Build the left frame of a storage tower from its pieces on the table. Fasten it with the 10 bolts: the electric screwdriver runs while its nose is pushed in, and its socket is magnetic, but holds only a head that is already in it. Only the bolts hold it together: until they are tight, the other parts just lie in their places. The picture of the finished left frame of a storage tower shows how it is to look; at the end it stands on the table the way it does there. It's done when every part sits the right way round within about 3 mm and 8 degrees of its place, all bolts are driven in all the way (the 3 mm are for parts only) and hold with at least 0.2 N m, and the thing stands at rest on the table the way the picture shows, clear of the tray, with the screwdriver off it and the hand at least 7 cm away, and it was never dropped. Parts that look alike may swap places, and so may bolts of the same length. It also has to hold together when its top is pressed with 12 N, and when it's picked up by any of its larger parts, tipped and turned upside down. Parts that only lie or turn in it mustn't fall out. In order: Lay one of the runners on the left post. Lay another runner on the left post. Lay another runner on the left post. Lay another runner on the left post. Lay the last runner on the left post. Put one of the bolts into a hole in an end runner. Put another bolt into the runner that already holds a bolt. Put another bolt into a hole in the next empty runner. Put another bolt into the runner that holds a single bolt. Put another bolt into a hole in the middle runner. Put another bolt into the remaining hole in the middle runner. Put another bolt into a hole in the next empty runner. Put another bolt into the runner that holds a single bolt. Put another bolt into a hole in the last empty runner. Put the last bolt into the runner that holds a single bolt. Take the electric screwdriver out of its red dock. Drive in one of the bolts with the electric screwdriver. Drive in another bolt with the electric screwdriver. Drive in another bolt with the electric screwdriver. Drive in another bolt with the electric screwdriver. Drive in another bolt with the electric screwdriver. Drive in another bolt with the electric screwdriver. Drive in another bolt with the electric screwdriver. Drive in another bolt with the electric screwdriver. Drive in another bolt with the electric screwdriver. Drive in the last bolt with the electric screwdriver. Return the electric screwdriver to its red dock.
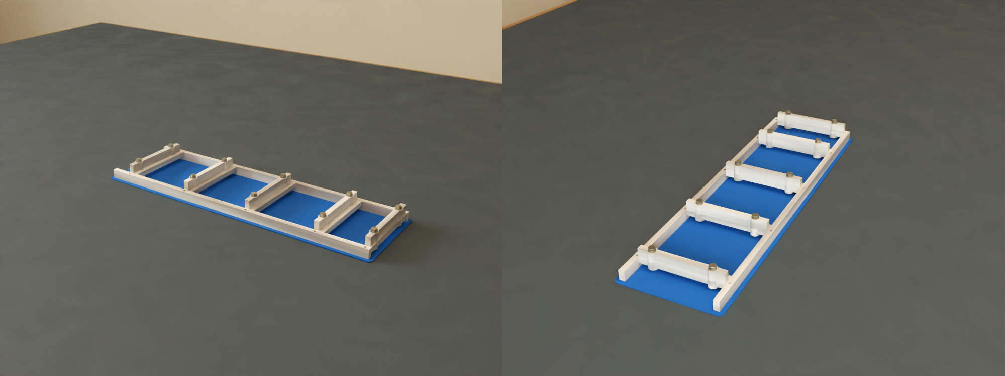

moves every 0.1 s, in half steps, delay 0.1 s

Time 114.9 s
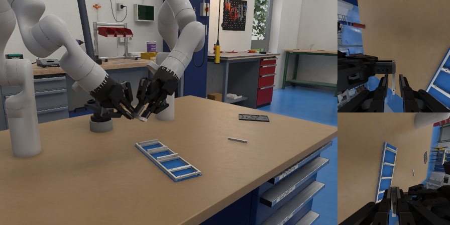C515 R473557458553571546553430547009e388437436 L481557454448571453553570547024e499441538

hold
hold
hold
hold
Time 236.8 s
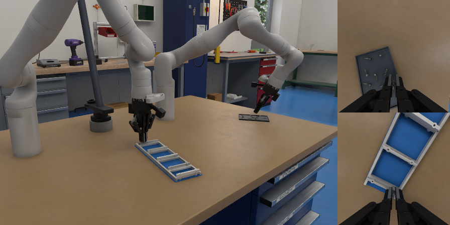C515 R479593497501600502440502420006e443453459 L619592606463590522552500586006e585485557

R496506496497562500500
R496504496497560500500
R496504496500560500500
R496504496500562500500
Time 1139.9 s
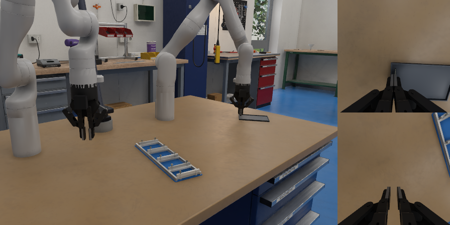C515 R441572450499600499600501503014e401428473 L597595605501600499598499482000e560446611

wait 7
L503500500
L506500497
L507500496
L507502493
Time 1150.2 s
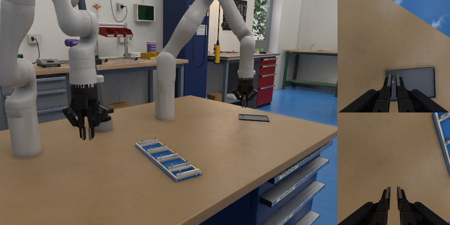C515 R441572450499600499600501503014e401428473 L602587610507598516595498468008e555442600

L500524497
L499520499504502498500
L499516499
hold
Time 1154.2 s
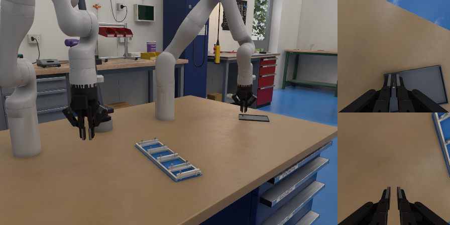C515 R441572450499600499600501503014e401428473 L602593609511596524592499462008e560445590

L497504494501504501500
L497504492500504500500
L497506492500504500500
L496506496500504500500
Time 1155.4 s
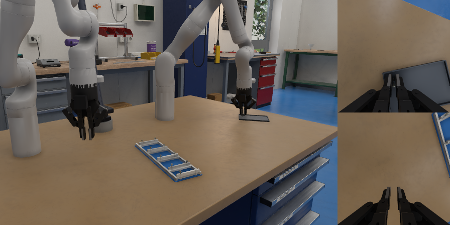C515 R441572450499600499600501503014e401428473 L601596607512596524591499458008e562447587

L500500500
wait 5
L500500500500500500495
hold
hold
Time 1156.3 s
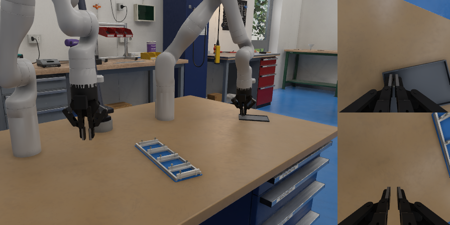C515 R441572450499600499600501503014e401428473 L601596607512596524591499458002e562447587

hold
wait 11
L501498496
L503498494
L504500493
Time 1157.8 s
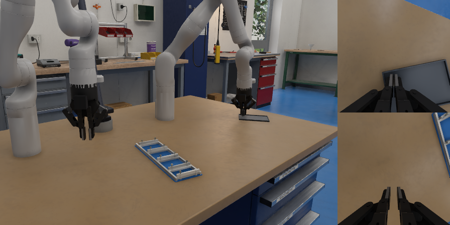C515 R441572450499600499600501503014e401428473 L601596607512596524591499458002e562447587

L503502494
hold
L500500500500500500514
L499500501500500500503
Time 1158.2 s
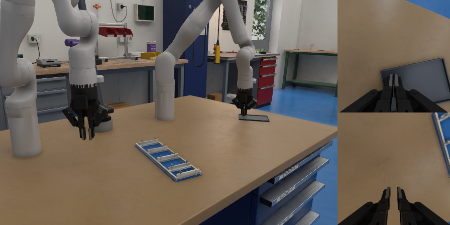C515 R441572450499600499600501503014e401428473 L602596606512596524591499458002e562447586

L499500501496500502500
L500500503490500505500
L504498504483500509500
L504496507475500512500
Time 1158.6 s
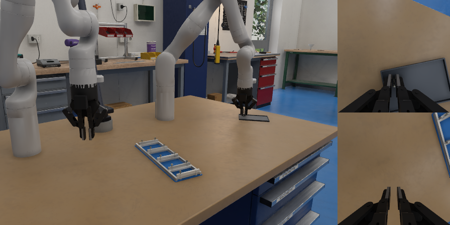C515 R441572450499600499600501503014e401428473 L602596606510598520591500458008e563447591

L506496508472500512500
L504498507475500509500
L503498503479500508500
hold
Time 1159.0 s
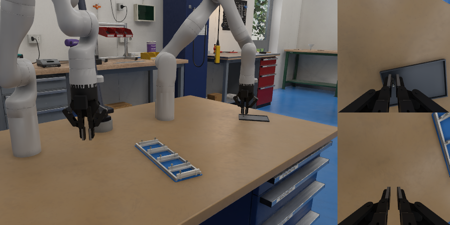C515 R441572450499600499600501503014e401428473 L603595607502600503591499458008e562448613

L501500501
hold
hold
hold
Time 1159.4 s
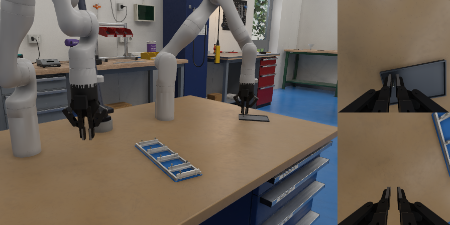C515 R441572450499600499600501503014e401428473 L603595608501600499591499458008e561449619

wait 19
L499500499
L497500497
L496500496500502500500
L498502496
L498506496
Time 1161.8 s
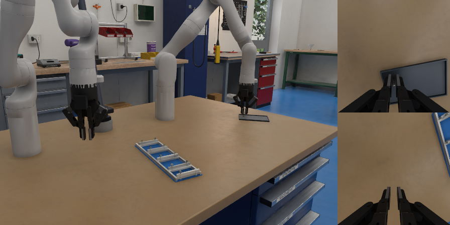C515 R441572450499600499600501503014e401428473 L603595607501600499591499458008e561449618

L500508497
L500508500
L500508500
L500508500
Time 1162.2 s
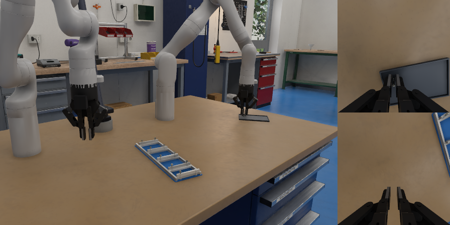C515 R441572450499600499600501503014e401428473 L602597607501600499590499457008e562450618

L499508499
L500500500
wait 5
L500500500500500500495
hold
L500500500500500500492
hold
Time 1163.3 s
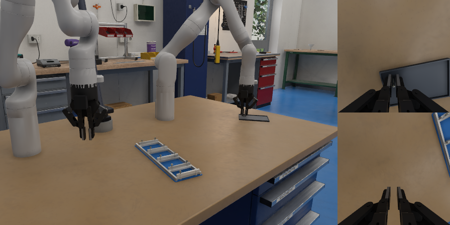C515 R441572450499600499600501503014e401428473 L602597607501600499590499457006e563450618

hold
hold
hold
hold
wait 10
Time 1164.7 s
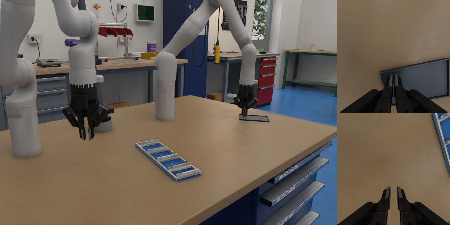C515 R441572450499600499600501503014e401428473 L602597607501600499590499457002e563450618

hold
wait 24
R504500501500498500500 L500496500
R510498504501494499500 L500490500
R519498509504486496500 L497482497499500501500
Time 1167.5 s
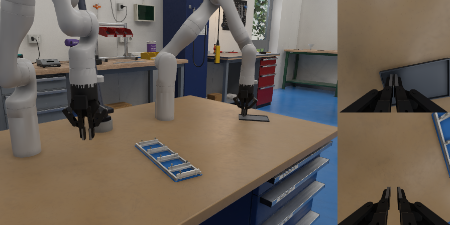C515 R441572450499600499600501504014e401428473 L602597607500600499590499457002e562450618

R527498512505480494500 L494476492499502501500
R537496516505474491500 L491472480497502503500
R546494518505468491500 L485470469496504504500
R556494522507462487500 L476472453495506506500
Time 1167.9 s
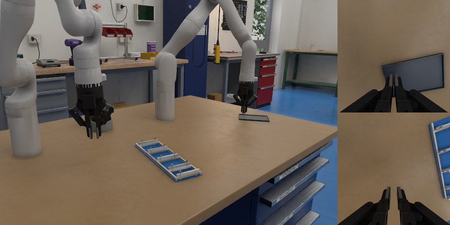C515 R447572453503600503598496518014e402429471 L601592604500600498590499457002e559447618

R562494525508458486500 L470474439493506507500
R565494528507454484500 L459480423490508510500
R565494528505454483500 L454482415489510512500
R563492529505456480500 L449484405489510512500
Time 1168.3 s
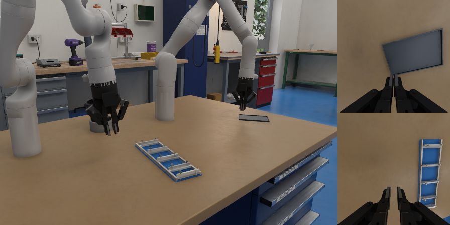C515 R459570458511599509587486547014e404430467 L595586592494600493588502452002e556444616

R565492528505456480500 L449486403488510513500
R565492528504456479500 L448488404486510512500
R563496526502456477500 L448488407486508512500
R565496528501456476500 L448486407486508512500
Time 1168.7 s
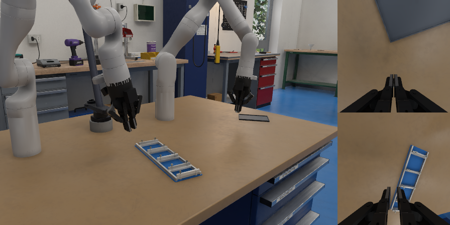C515 R473569464520596517565474572014e407432461 L584583572485598486584505446002e556444611

R566496526499456477500 L449486405485510510500
R567492528499458477500 L450486404485510510500
R564492525499458475500 L450484404485510510500
R563494526498458473500 L453484404485510510500
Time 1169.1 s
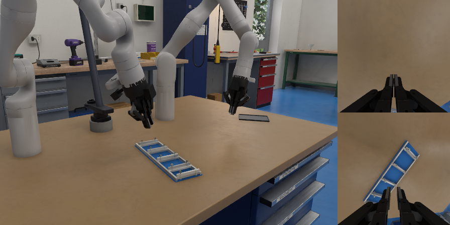C515 R487568469529593524533466588014e411436454 L573580552477595478579505439002e558445608

R564494525496460475500 L453486404485510510500
R565494528495460473500 L455486405485508510500
R563494526495460470500 L453484407485508510500
R565496528495460470500 L452486408485508510500
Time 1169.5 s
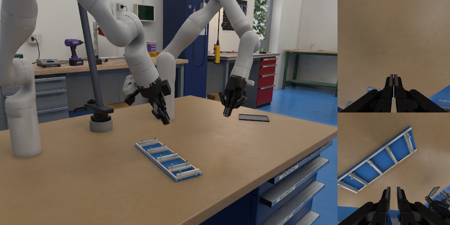C515 R500567475537587532498466594014e416441444 L562577531468590470574505433002e563448602

R566496526492462471500 L452486408483508509500
R565494528492464471500 L453486412485508508500
R565492528491464469500 L456484418486508506500
R564494525491466469500 L461486430487506507500
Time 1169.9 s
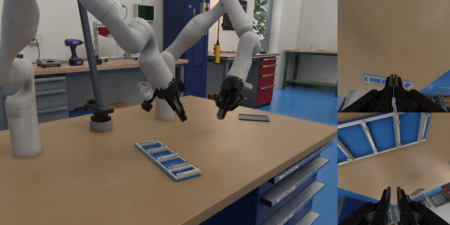C515 R514566480545580539464476590014e422449434 L552573512460584463570502428002e569452596

R560498526492468471500 L471490443489504506500
R554504524494474475500 L480494460493502504500
R549508524492480479500 L485494472496502502500
R542510526494486483500 L492496485496500502500
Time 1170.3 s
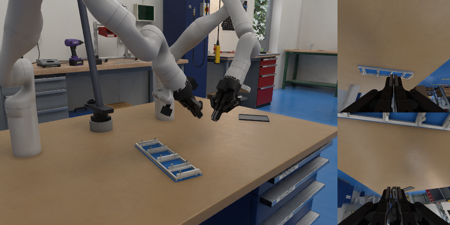C515 R528565485551573545441492580014e428459427 L545571499455580459567500426002e573456590

R532514525497490489500 L497500494
R525516518498494493500
R515516514
R510512510
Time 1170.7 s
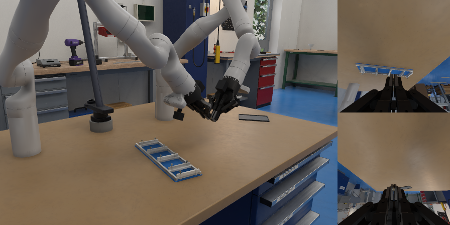C515 R535568490553570547434500575014e435466425 L544571497454578458567499426002e574457590

R507508507
R504504504
hold
R500500500
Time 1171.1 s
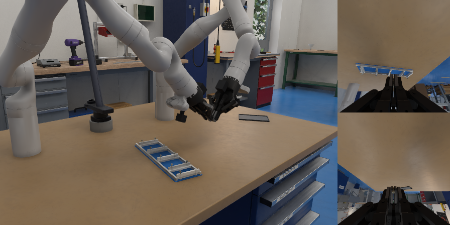C515 R537570492553570547434500575014e437467426 L544571497454578458567499426002e574457590

hold
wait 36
R503502500
R504502501
R503504503
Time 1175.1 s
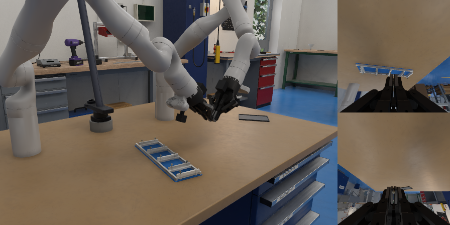C515 R537570492554570547434500575014e437467426 L544571497455579458567499426002e574457590

R503504503
R503504503
hold
R500502503
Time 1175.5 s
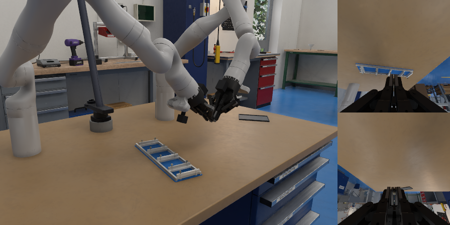C515 R538571492554570547434500575014e438468426 L544571497455579458567499426002e574457590

R500502500500500500486
hold
hold
hold
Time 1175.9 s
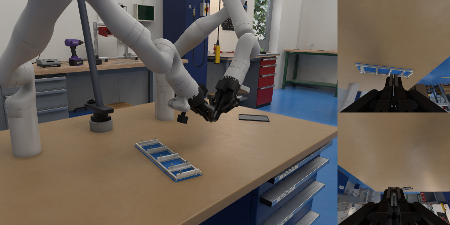C515 R538571492553570547434500575006e438468427 L544571497455579458567499426002e574457590

hold
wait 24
L500500500500500500514
L500500500500500500504
hold
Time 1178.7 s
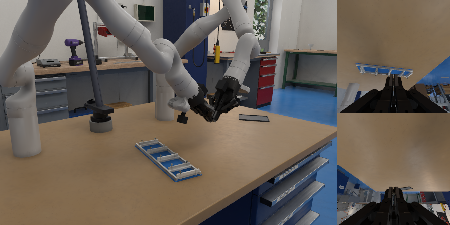C515 R538571492553570547434500575006e438468426 L544571497455579458567499426009e574457590

hold
hold
hold
R499500501 L501496501
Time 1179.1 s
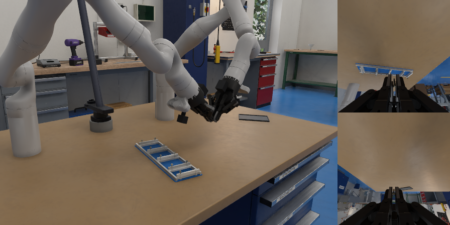C515 R538571492554570547434500575006e438468426 L544571497455579458567499426010e574457590

R497498500 L504492504
R497496497 L509486508503500497500
R496492493 L510484518505500494500
R493490490496496499500 L511484529511502488500
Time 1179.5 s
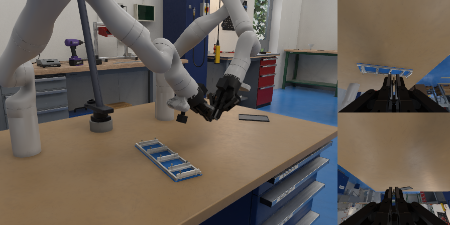C515 R538571492553570547434500575006e438468426 L545569499456580459567499426010e573456591

R488492486491492497500 L507490542519500480500
R488494481487488496500 L496496548527500471500
R489496476484484496500 L490508554533502465500
R491496475481480496500 L490514554533502462500
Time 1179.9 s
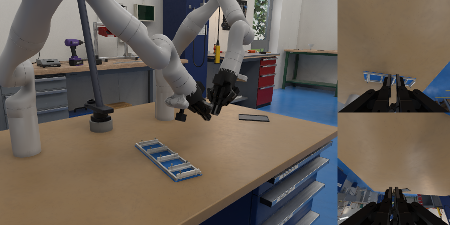C515 R535569488552572546429507570006e435466426 L546568508470591472567500426010e559444588

R491500472474474495500 L490514551531500464500
R492504468470468494500 L494512547530500465500
R493508466469462492500 L495508537523500472500
R490510464466460493500 L495504526518500481500
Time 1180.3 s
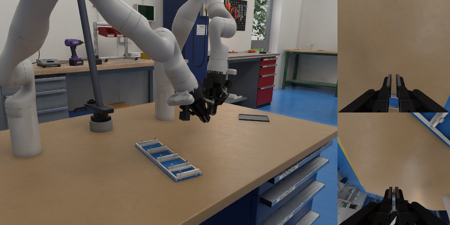C515 R533569482546578542417522551006e434464427 L544571518493600493566499425010e538434576

R492512462466458493500 L498502514510500490500
R493510463467456494500 L500502506504500496500
R492512462467456497500
R492512462469456498500 L499500499
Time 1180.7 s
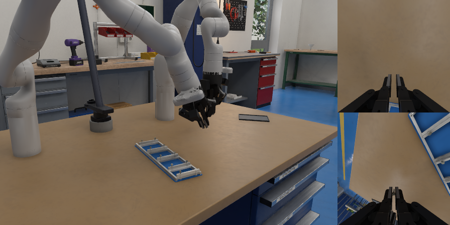C515 R532572473538585535408535515006e435464427 L544571521500600499567499425010e533433573

R493512461472454498500
R493512461472452498500
R493512463473452499500
R493510466475452501500
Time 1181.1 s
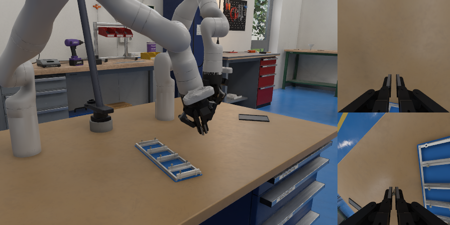C515 R530574465529592528410536475006e437467426 L544571521500600499567499425010e533433573

R492512465475452504500
R492510465476452502500
R490510464477450504500
R490510461479450505500
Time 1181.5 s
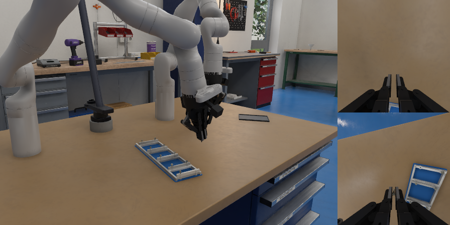C515 R529576457519596520426527439006e440471426 L544571521500600499567499425010e533433573

R490510461480450506500
R493508463480450506500
R493512466482450508500
R493514466483452509500
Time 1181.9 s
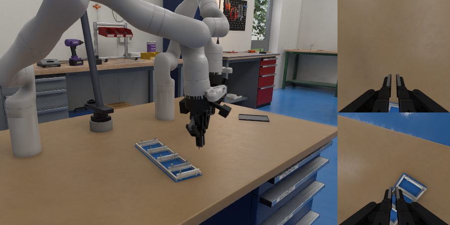C515 R527578449509599511454514412006e444475426 L544571521500600499567499425010e533433573

R493518469486460509500
R494522475490466507500
R495522482492472506500
R495524485495480506500
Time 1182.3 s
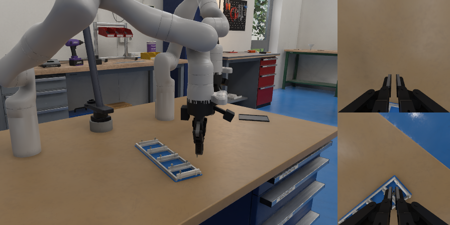C515 R526582443501600504481504402006e448480427 L544571521500600499567500425010e533433573

R498522493497488503500
R498520496
R500516500
R500510500
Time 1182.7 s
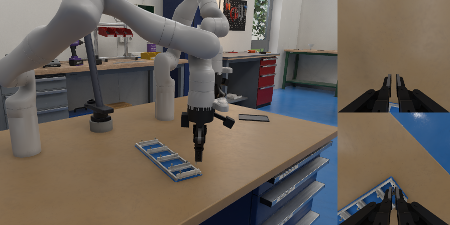C515 R525586442499600502488502401006e450484426 L544571521500600499567500425010e533433573

R500504500
R500502500
hold
hold
hold
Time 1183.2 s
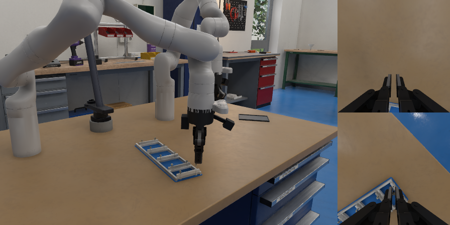C515 R525587442499600502488502401005e450484426 L544571521500600499567500425010e533433573

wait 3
R500500500
R499504501
R494506503
R483506503
R473504502
R475500501
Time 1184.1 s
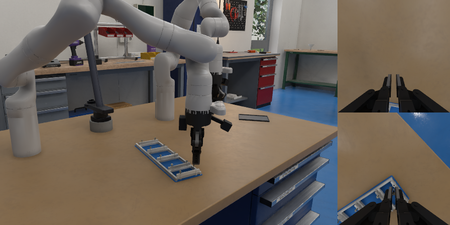C515 R523588442499600502488502401005e450484426 L544571521500600499567499425010e533433573

R482500502
hold
hold
hold
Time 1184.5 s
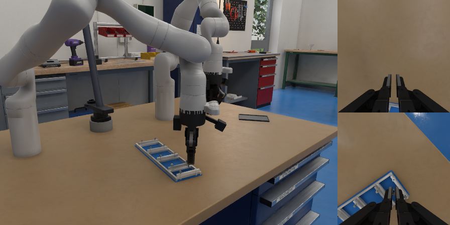C515 R520588443499600502488502401005e447481424 L544571521500600499567500425010e533433573

hold
hold
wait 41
R507500498
R516502498
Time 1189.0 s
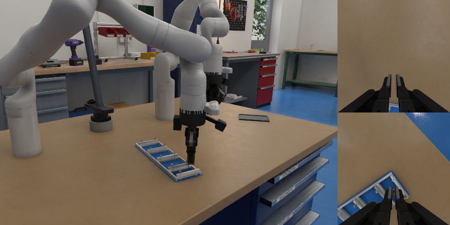C515 R520588443499600502488502401005e447481424 L544571521500600499567499425010e533433573

R523504499
R525504499
R520504499
R510506498497500500500
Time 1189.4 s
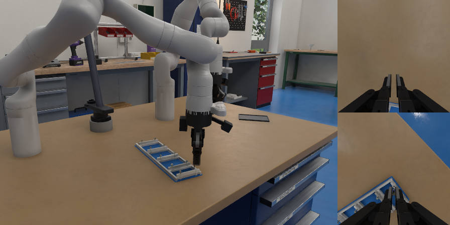C515 R525589442499600502488502401005e450484426 L544571521500600499566500425010e533433573

R503508500
R500506503
R500504500
R500504500
